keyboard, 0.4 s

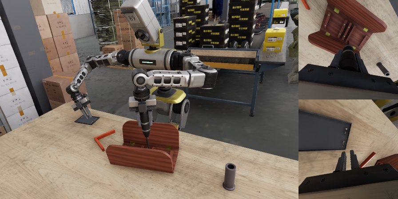R -467 644 1162, 39 89 -24, 92 -38 9, 14. L -63 470 749, 0 100 0, 100 0 -1, 38. Base. Camera 1462, -4 43 90, 100 10 0

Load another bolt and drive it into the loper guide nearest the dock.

R> a47 f11 w79 i14 e17 j14 L> d2 f4 s1 e1 x38
